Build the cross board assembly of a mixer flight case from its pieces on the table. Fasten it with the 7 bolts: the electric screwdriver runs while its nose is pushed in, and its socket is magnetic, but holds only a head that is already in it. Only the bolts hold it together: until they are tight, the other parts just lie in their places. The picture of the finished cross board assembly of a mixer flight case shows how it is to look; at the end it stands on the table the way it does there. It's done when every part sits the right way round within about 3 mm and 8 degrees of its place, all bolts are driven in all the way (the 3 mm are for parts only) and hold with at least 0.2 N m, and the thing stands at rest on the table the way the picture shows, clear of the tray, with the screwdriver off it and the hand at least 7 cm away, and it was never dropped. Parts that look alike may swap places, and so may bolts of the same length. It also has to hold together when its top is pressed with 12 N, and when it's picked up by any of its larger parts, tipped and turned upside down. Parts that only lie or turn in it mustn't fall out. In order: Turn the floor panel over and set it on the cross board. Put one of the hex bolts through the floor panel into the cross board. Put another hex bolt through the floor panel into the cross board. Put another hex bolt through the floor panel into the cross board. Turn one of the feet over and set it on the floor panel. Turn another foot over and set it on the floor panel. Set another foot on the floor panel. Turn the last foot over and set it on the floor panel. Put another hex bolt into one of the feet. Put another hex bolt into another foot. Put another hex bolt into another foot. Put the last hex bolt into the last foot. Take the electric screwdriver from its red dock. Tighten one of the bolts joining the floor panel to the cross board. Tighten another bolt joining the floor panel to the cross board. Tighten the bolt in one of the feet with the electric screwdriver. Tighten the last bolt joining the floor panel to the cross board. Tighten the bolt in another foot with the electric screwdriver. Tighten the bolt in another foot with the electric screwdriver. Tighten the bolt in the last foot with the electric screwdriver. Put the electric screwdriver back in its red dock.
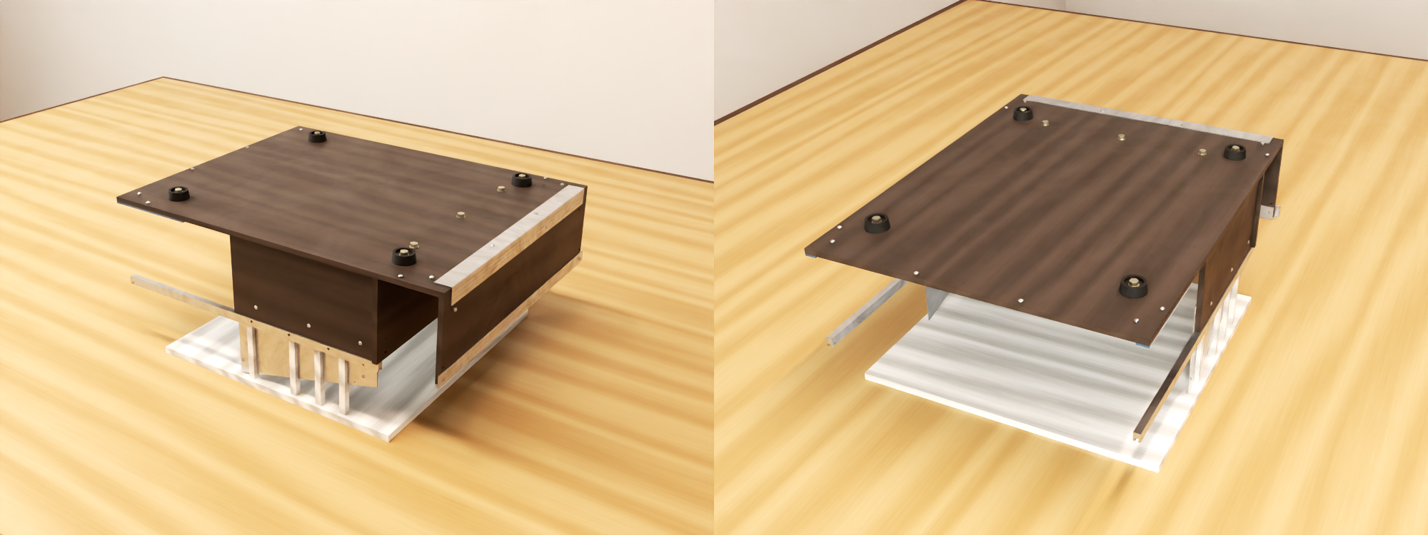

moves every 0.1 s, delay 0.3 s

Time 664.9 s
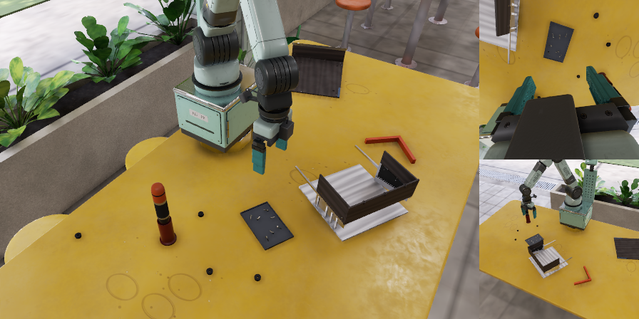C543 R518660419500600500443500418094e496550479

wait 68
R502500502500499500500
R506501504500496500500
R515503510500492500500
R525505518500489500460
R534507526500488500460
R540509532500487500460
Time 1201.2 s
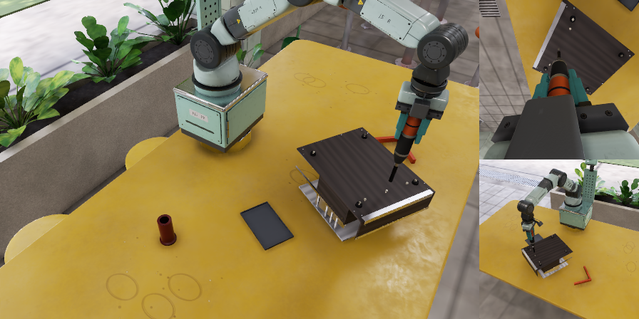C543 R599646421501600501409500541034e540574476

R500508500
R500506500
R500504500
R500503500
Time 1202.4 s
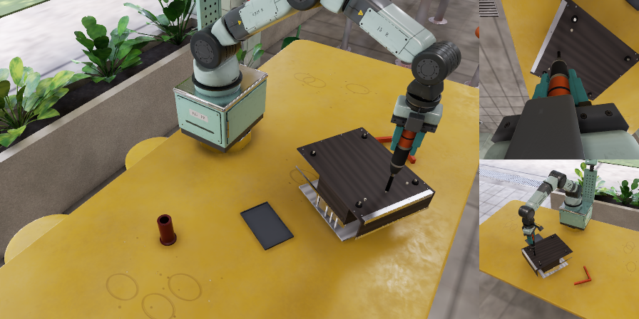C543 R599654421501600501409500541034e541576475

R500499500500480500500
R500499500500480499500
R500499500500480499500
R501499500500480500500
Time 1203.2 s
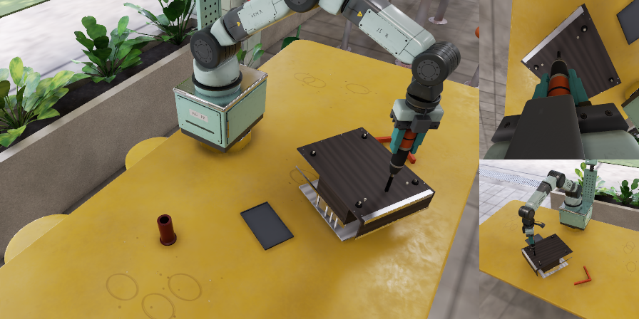C543 R599655421500600501400500500034e539576473

R500499500500481500500
R500499500500480500500
R501499500500480500500
R501499500500484500500
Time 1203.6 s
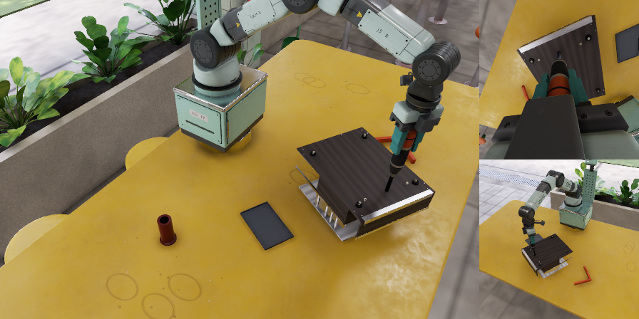C543 R599655421500600500404500472034e538576472

R499499500
R498499500
R499500500500500500500
hold
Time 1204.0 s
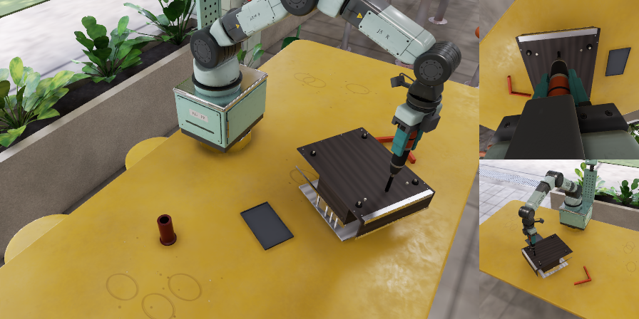C543 R599655421500600500415500448034e538576471

hold
hold
hold
hold
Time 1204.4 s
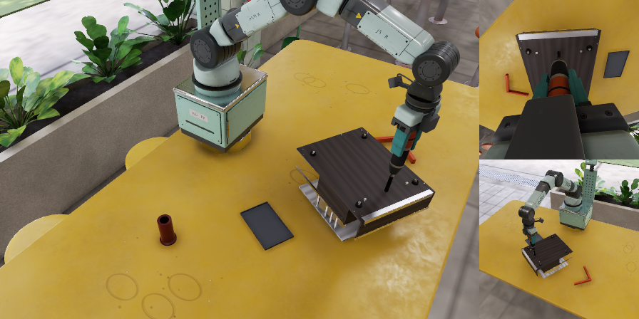C543 R599655421500600501416500446034e537576471

hold
hold
Re502500503
hold
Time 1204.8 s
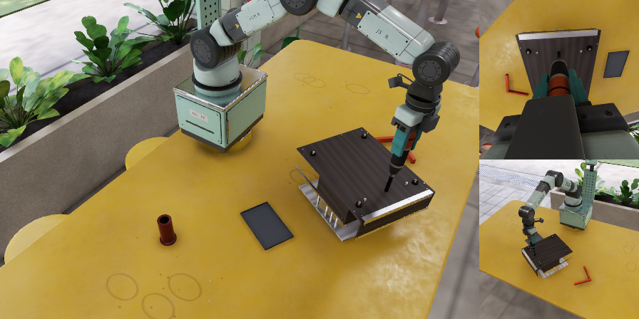C543 R599655421500600501416500446034e537576471

hold
hold
hold
hold
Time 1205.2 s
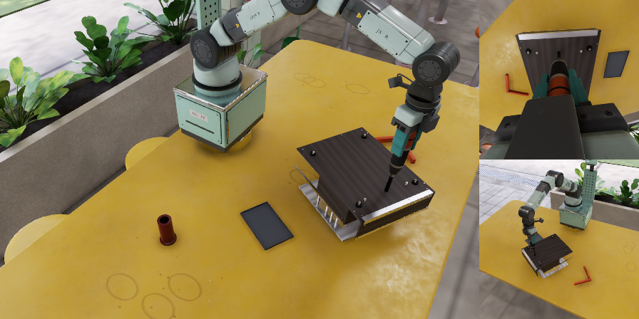C543 R599655421500600501416500446034e538576471

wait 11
R500500500
R500502500
R500503500
R499504500
R499504500
R500504500
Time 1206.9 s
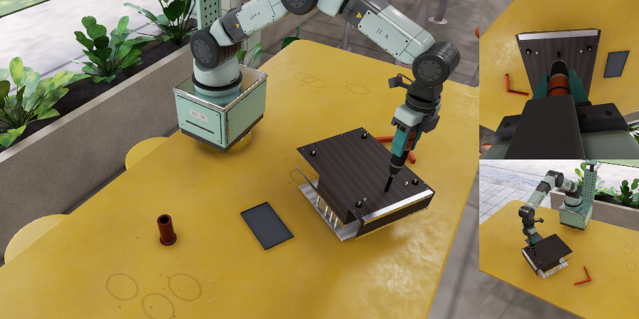C543 R599655421500600501416500446034e538576471

R500504500
hold
hold
hold
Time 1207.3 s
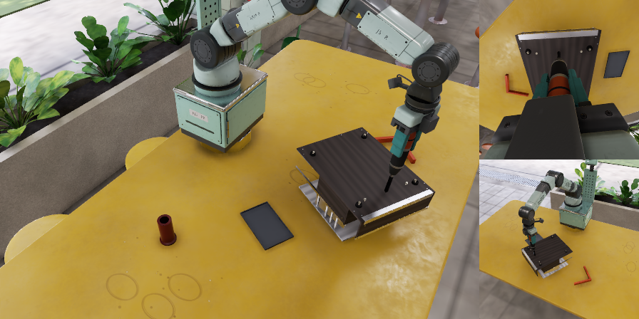C543 R599655421500600501416500446034e538576471

hold
R500504500
hold
hold
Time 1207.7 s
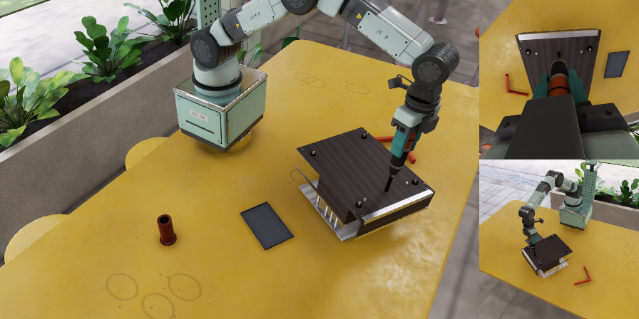C543 R599655421500600501416500446034e538576471

hold
hold
R499504500
hold
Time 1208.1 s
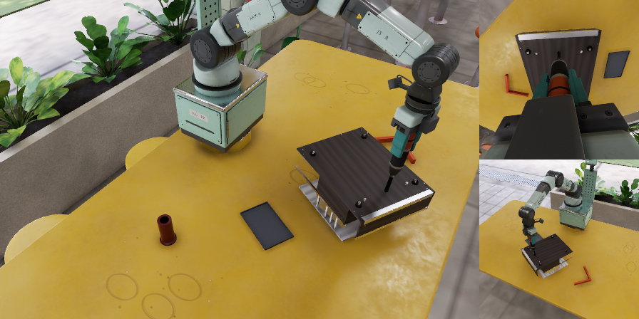C543 R599656421500600501416500446034e538576471

hold
hold
hold
hold
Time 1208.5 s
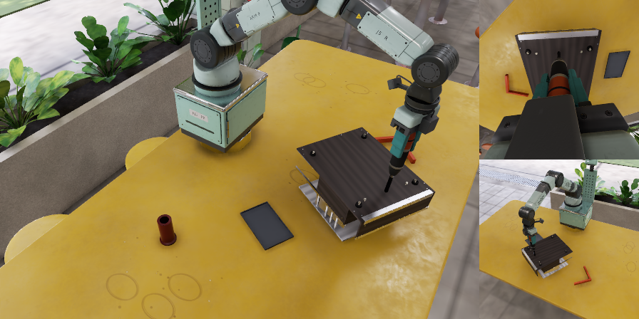C543 R599656421500600501416500446034e538576471

R500504500
hold
hold
hold
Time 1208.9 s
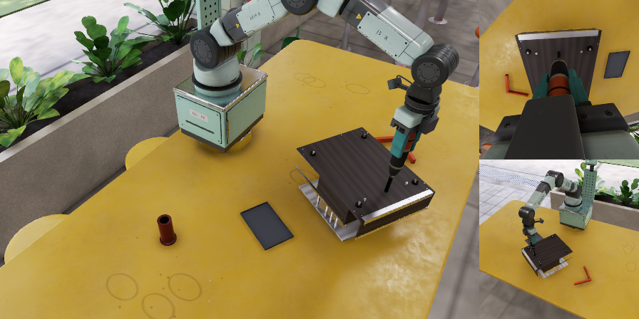C543 R599656421500600501416500446034e538576471

hold
hold
R499504500
hold
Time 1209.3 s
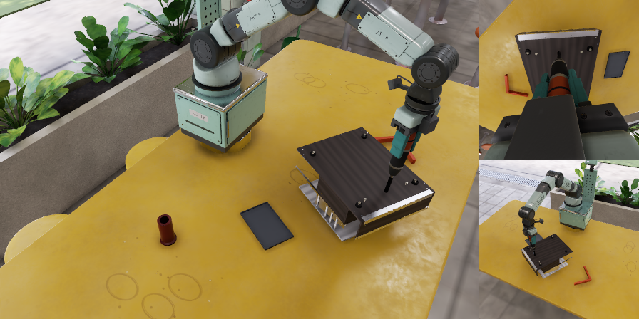C543 R599656421500600501416500446034e538576471

hold
hold
hold
R500504500
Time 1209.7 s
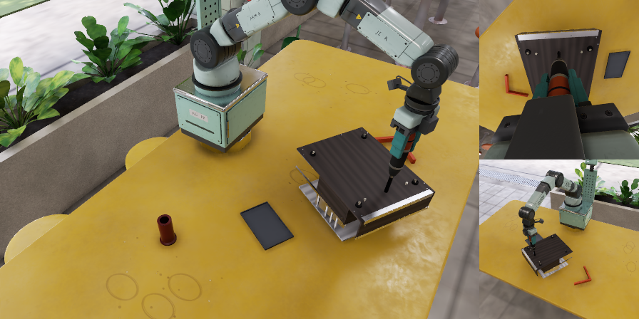C543 R599656421500600501416500446034e538576471

hold
hold
hold
hold
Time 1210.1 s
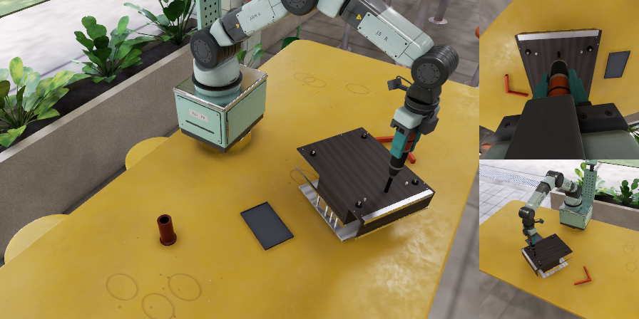C543 R599656421500600501416500446034e538576471

hold
hold
hold
hold
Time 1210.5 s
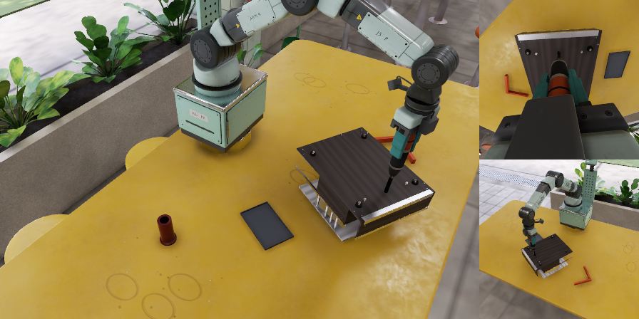C543 R599656421500600501416500446034e538576471

hold
Re503501503
R499503500500500500500
R499502500
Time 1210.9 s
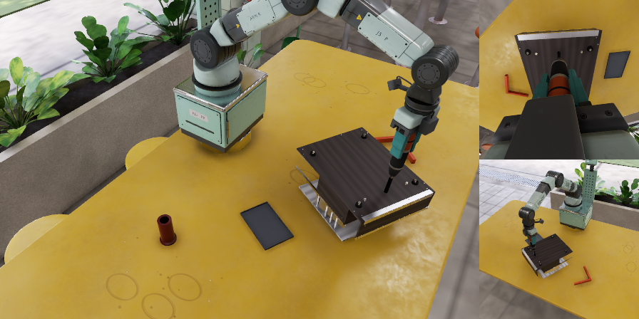C543 R599656421500600501416500446034e538576471

R500501500
R500501500
R500501500
hold
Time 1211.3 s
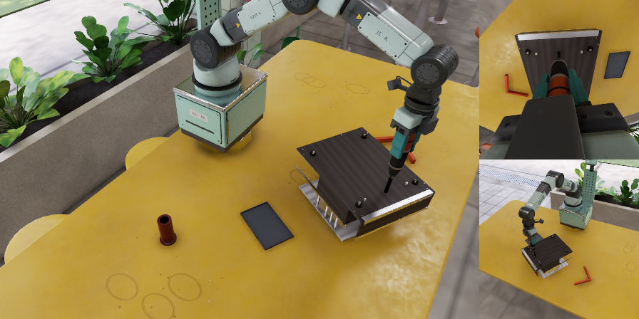C543 R599656421500600501416501446034e538576472

hold
hold
hold
hold
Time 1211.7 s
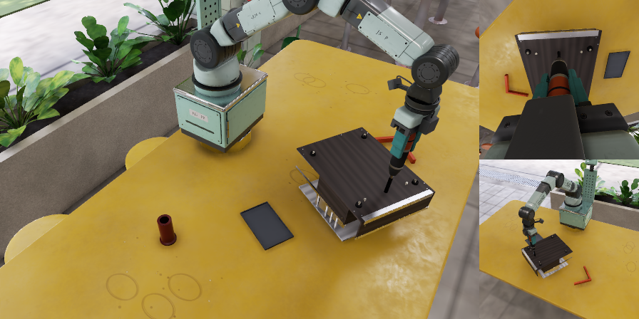C543 R599656421500600501416500446034e539576472

hold
hold
hold
hold
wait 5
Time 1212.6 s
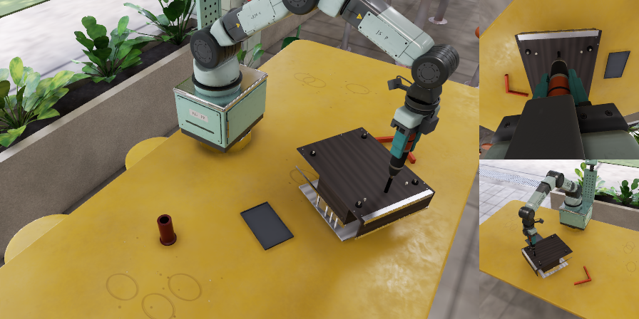C543 R599656421500600501416500446034e539576472

hold
hold
hold
hold
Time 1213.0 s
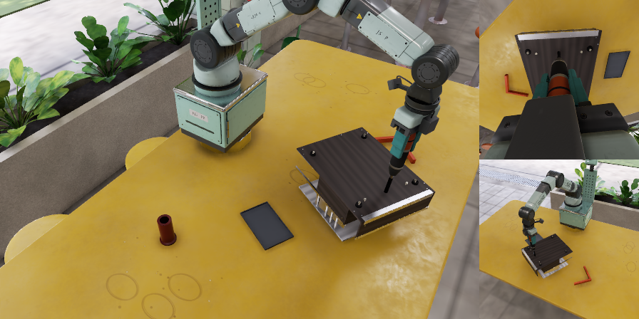C543 R599656421500600501416500446034e539576472

hold
hold
hold
hold
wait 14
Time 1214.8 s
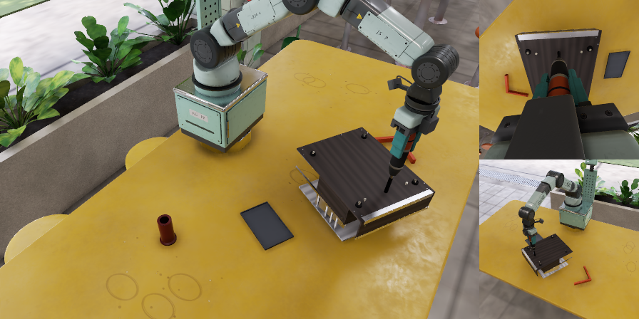C543 R599656421500600501416500446034e539576472

hold
hold
hold
hold
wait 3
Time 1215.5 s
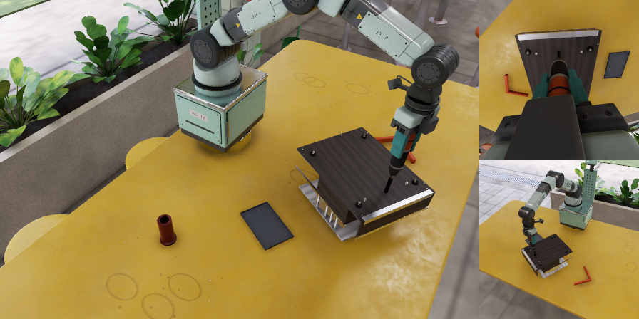C543 R599656421500600501416500446034e539576472

hold
hold
hold
hold
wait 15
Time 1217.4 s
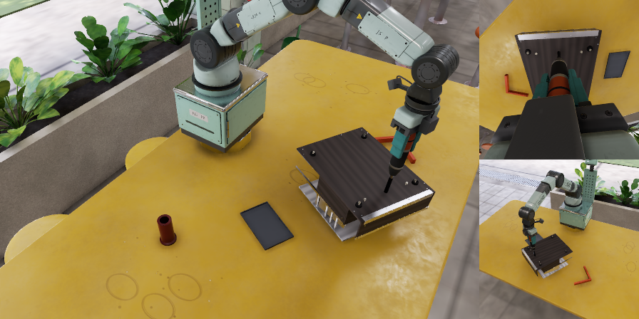C543 R599656421500600501416500446034e539576472

hold
hold
hold
hold
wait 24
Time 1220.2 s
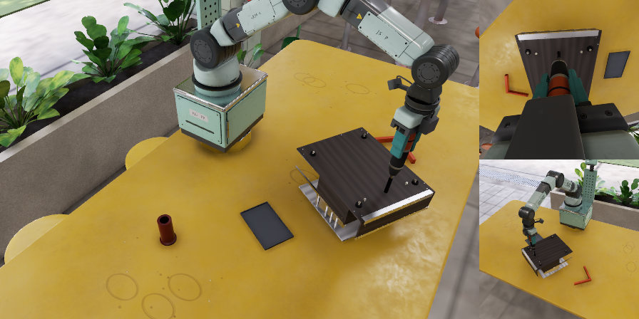C543 R599656421500600501416500446034e539576472

hold
hold
hold
hold
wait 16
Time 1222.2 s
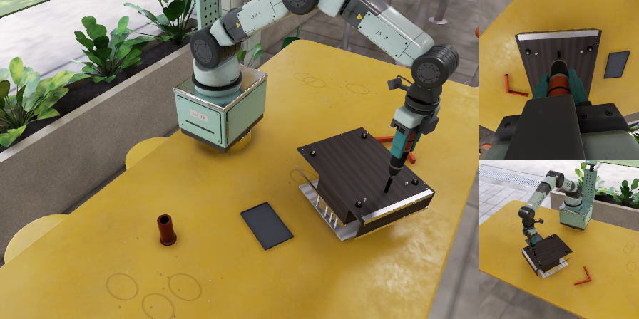C543 R599656421500600501416500446034e539576472

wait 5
R500500500
R500500500500499500500
R499500500500497500500
R499495500500497500500
R500489500
R500483500
